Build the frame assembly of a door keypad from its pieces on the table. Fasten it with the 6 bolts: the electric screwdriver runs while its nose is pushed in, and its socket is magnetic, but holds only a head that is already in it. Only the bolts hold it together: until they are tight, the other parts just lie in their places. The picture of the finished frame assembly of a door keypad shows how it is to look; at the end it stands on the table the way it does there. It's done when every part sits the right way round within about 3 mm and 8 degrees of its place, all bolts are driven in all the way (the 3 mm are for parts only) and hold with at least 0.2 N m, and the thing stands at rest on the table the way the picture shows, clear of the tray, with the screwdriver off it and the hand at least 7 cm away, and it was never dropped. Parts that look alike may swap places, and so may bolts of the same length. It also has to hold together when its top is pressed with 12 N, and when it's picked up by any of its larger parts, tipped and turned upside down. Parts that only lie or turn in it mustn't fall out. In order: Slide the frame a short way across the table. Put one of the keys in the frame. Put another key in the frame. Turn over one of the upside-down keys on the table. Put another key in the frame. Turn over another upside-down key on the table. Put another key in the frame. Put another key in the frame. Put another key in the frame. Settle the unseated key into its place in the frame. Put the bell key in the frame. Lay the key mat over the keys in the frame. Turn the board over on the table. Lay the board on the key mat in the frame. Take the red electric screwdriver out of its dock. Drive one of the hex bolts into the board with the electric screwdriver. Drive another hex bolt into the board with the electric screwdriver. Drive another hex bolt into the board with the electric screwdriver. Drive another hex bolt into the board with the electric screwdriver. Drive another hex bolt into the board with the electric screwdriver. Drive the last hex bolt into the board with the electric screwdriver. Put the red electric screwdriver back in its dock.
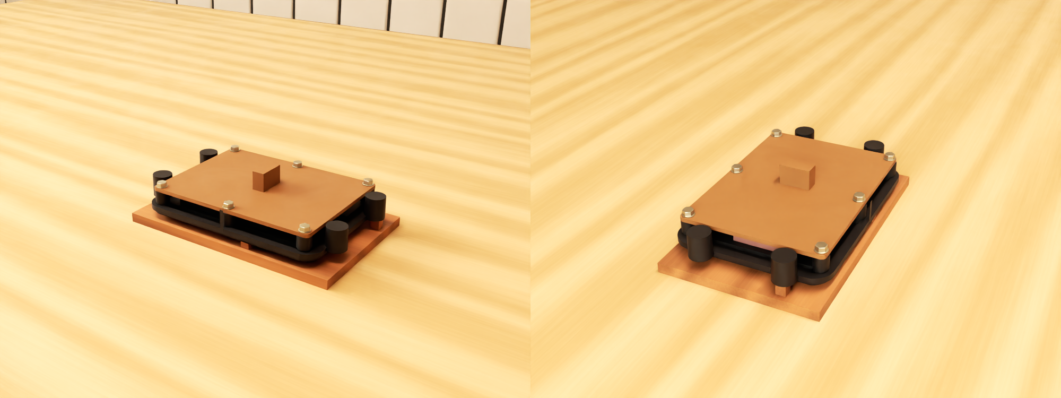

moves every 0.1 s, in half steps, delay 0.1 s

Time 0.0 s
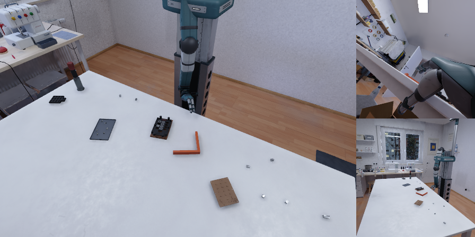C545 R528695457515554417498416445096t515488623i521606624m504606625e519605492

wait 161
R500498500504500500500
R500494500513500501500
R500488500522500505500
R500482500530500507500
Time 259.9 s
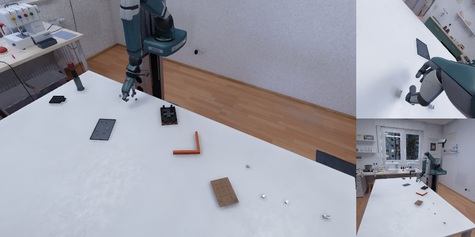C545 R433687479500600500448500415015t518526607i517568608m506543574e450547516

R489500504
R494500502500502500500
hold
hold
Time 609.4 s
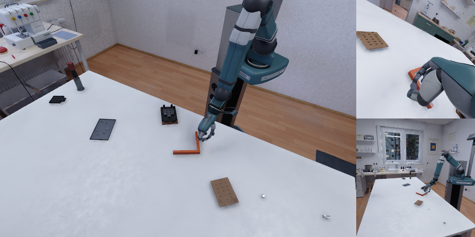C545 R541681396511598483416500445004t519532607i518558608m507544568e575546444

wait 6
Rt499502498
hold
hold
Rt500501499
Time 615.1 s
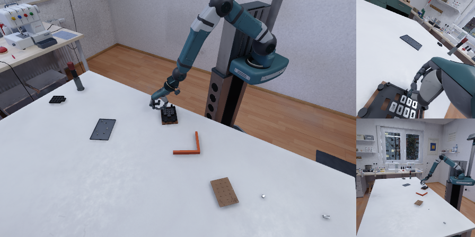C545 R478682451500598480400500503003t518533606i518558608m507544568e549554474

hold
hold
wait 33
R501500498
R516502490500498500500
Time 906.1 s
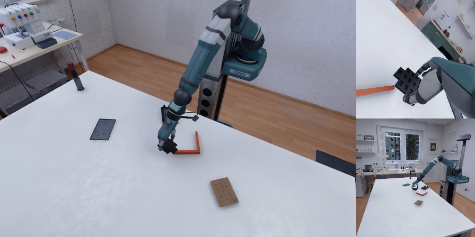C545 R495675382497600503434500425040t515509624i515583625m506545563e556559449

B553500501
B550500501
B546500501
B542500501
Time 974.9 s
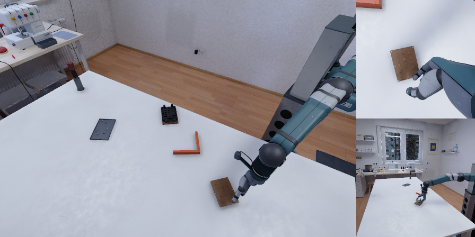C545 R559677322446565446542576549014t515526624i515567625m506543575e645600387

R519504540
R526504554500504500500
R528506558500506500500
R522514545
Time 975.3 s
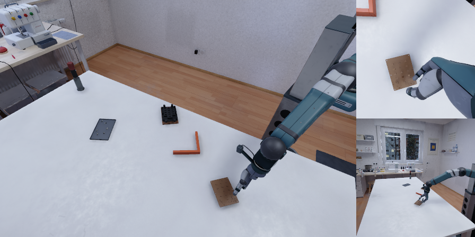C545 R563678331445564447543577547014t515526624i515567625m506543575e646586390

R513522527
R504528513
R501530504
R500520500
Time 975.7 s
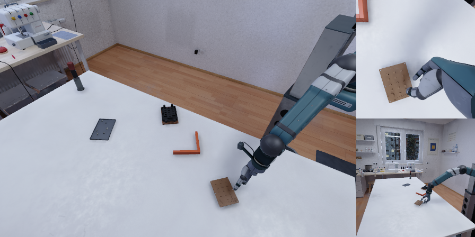C545 R565683337444564448544577547014t515526624i515567625m506543575e646581392

hold
R500500500
hold
hold
R500500500
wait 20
R500504500
R500506500
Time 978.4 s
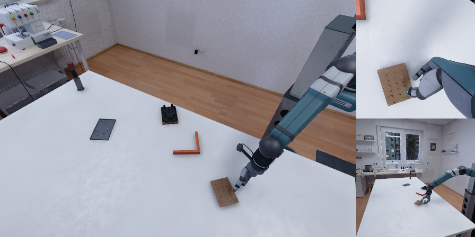C545 R565685336444564448544576547014t515526624i515567625m506543575e645583392

R500506500
R500506500
hold
R500504500
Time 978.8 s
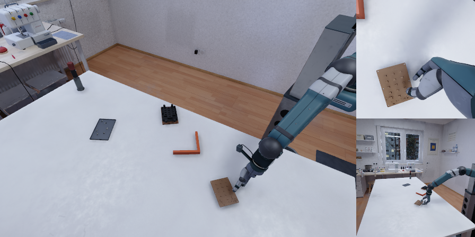C545 R565687336444564448544576547014t515526624i515567625m506543575e645584391

R500506500
hold
R500504500
hold
hold
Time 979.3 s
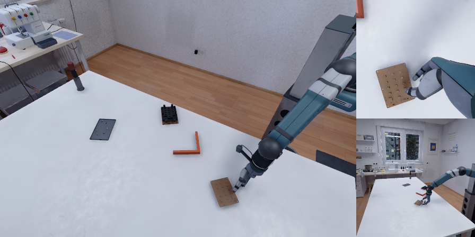C545 R565687336444564448544576547013t515526624i516566625m506543575e645584391

Ri499503501
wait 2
Ri499504501
hold
R498500500
R498498498i500505501
R496498497i500504501
R492500498500502500500
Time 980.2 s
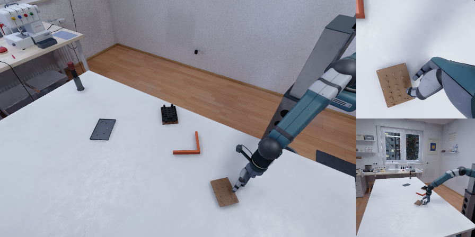C545 R565687336444564448544576547014t515526624i515568626m506543575e645584391

R488502498
R488502498
R488500498
R488500498
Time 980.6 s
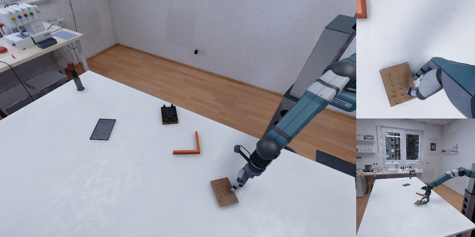C545 R563687336444565448544576547014t515526624i515568626m506543575e644586391

R490500498
R491502496i500501500
R493502497500502500500
hold
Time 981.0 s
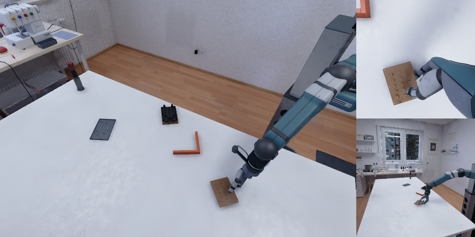C545 R561687335444565448545576547014t515526624i515568626m506543575e644589391

R500500500500500500500i499501499
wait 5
Rt500505500i500497501
hold
Rt500505500i501495500
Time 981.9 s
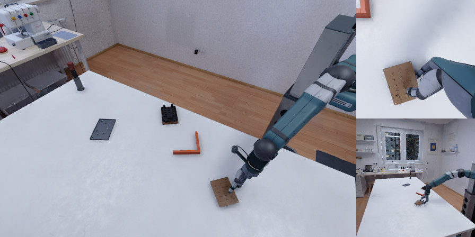C545 R561687335444565449545576547013t515527624i515568625m506543575e644590391

Rt500504500i501493500
Rt500504500i501493500
Rt500504500
Rt500504500i501493500
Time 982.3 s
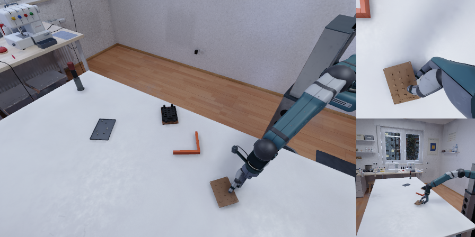C545 R561687335444565449545576547004t515533624i516561626m506543575e644590391

Rt500504500i501494500
Rt500505500i501493500
Rt499505500i500495499
Rt499501500
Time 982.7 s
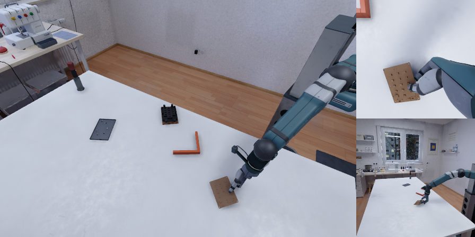C545 R561687335444565449545576547000t516537625i517555626m506543575e644590391

Rt500507497i501493497m500500499
Rt502514495i502490496m500500497
Rt502518493i502489495
Rt502517494i502491496m500500497
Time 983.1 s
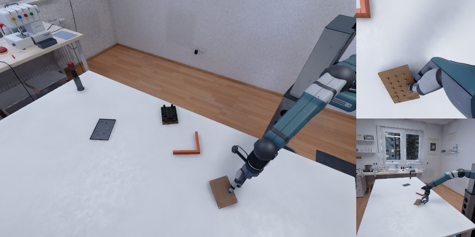C545 R561687335444565449545576547000t515535625i517550625m506544573e644590391

Rt501516494m500500497
Rm500500497
Ri501492497m500500497
Rt502517495m500500497
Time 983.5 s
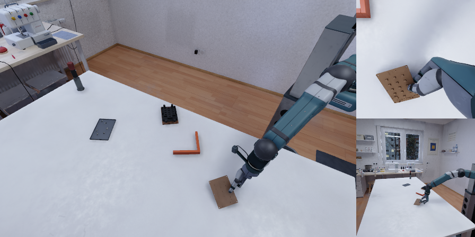C545 R561687335443564448545576547000t515535625i518549625m506544570e644589391

Ri500493497m500500497
R500494500m500500497
R500488502m500500497
R500484502
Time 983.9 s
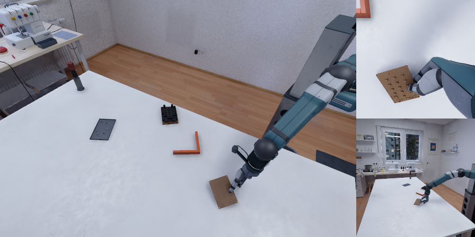C545 R561686335443564448545577546000t515535625i517548625m506544566e644589391

R500484502i501494497m500501498
R500484500t503516494
R500484500m500501499
R500480500
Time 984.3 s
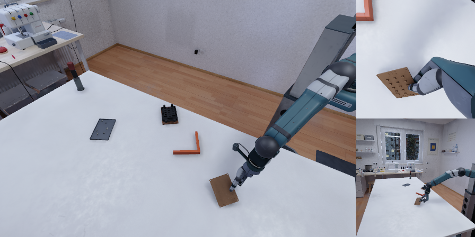C545 R560683335443564448545576547000t515537625i517547624m506544563e644587392

R500476500
R498474500
R498472500
R500464500
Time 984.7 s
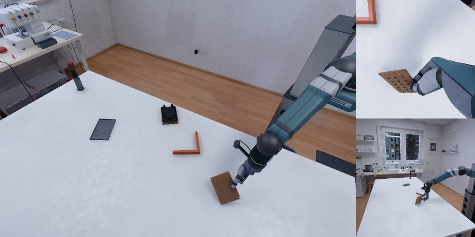C545 R560678335444565449545576547000t515539624i517547624m506545563e645584392

R500454500
R502448500500498500500i501495498
R504446503500496502500t504514495
R509458506499488506500
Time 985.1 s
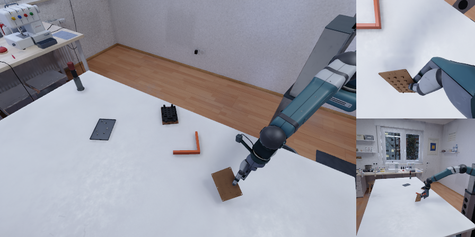C545 R561669335444565448544576547000t515539624i517547624m506545563e646577393

R516472511500480510500
R520486514499474514500
R521496516501470516500
R521502516501468516500
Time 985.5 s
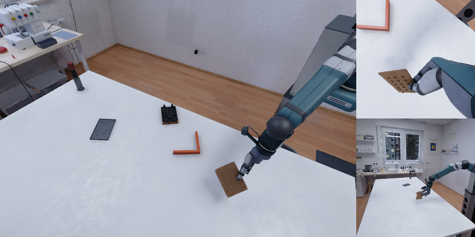C545 R564662337447560440532579552000t515539624i517547624m506545563e649566396

R523502517503470519500
R525500517503470519500
R523500517503470519500i501496498
R521500516504470519500
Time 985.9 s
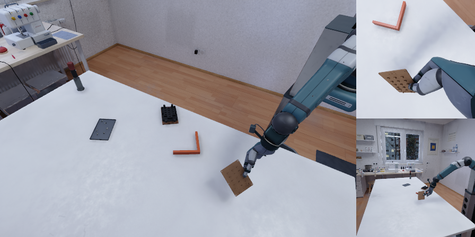C545 R569662340454554429508581558000t515539624i517547624m506545563e653558399

R524500515504470519500t504515495
R522500514504472521500t504515494
R522500514506472522500t504515495
R522498512506472522500t504514495i500495498
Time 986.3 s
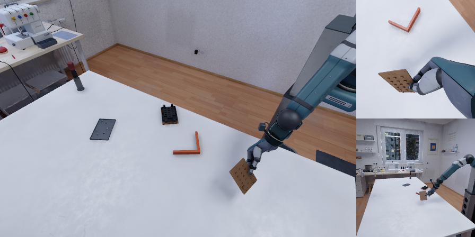C545 R574662343463550422482579559000t516539624i518548624m506545563e655553402

R524498513508474522500
R524500515508474522500
R524500515508474522500
R522498512510474522500
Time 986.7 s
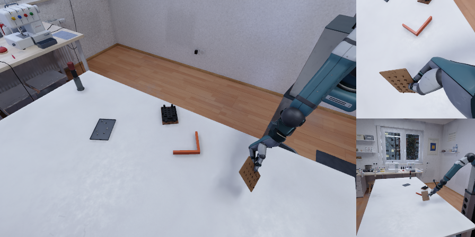C545 R580662346472549418457570557000t516539624i517548624m506545563e657549404

R522498512510474524500
R522500512510476524500
R522498512512476525500
R522498512512476525500
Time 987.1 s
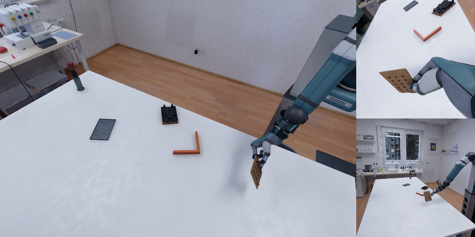C545 R585661349479551417435556551000t516539624i517548624m506545563e658547405

R522498512512478525500
R522498510512478525500
R524500511514478525500
R526498511514478525500
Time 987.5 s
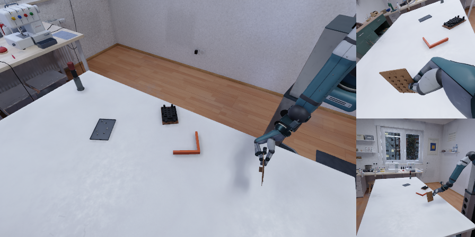C545 R589661352484555418418538542000t516539624i517548624m506545563e659546406

R526496511514480525500
R524496511514480525500
R524498511516480525500
R524500511516480525500
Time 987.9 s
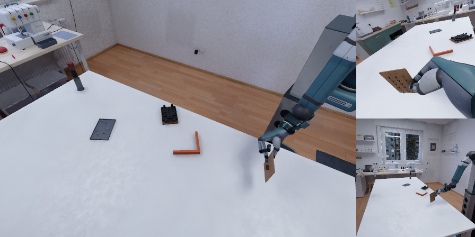C545 R595661355485561422406517531000t516539624i517548624m506545563e660545407

R526498511516482525500
R527498509515482527500
R527498509515482527500
R525500509516484525500
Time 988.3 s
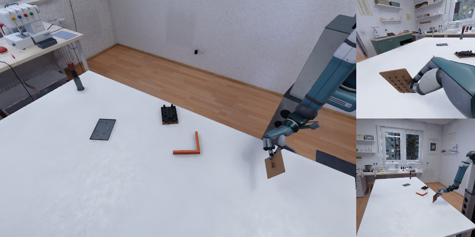C545 R600660358483568428402494518000t516539624i517548624m506545563e660545406

R525498509517484528500
R527498509517484528500
R527498509517486528500
R527500509517486528500
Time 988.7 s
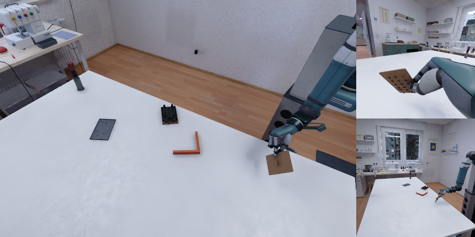C545 R605660360477572435404472504000t516539624i517548624m506545563e659546406

R527500509517486528500
R527498509517488528500
R526498511517488528500
R526498511517488528500t504515495
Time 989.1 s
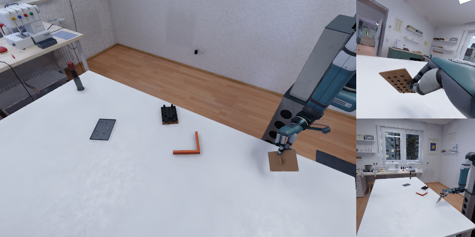C545 R611660363467575442412453489000t516539624i517548624m506545563e658548404

R526500511517490530500
R526500511517490530500
R527500509517490528500
R529502510517492528500
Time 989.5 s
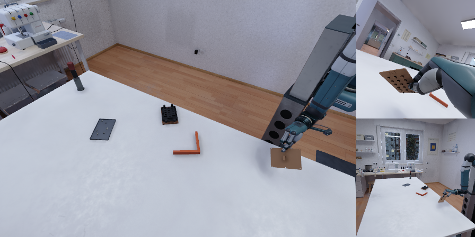C545 R616660366455573449426437475000t516540624i517549625m506545563e657551402

R524506511517492528500
R519520508514494521500
R513534505509496516500
R508546502504498509500
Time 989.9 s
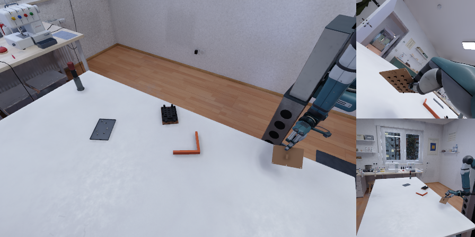C545 R621661369444570456441429462000t516540624i517549625m506545563e654557398

R504552501501500504500
R502550500
R502548500500500500500
R500538500
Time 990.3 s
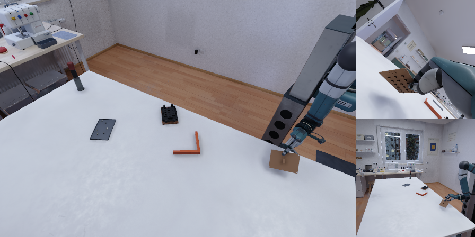C545 R622672369441568457445427460000t516540624i517549625m506545563e649571393

R500528502
R500522502
R500522500
R500522500
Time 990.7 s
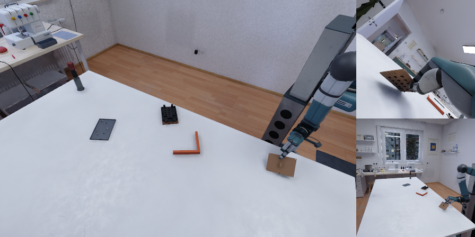C545 R622679369441568457445427460000t516540624i517549625m506545563e646579392

R500522500
R500522500
R498522500
R500524500t503514494
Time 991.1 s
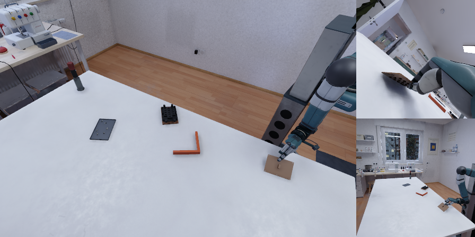C545 R622684369441568456445426460000t516539624i517549625m506545563e645584391

R500522500
R500514498
hold
R498502500
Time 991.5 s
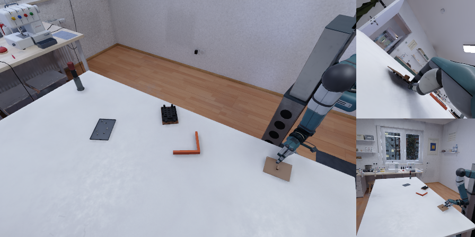C545 R622688369441568456445426460000t517539624i517549625m506545563e645588391

hold
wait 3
Ri501493497
R497498495t501508498i501497499
R496492491t500499500i500501500
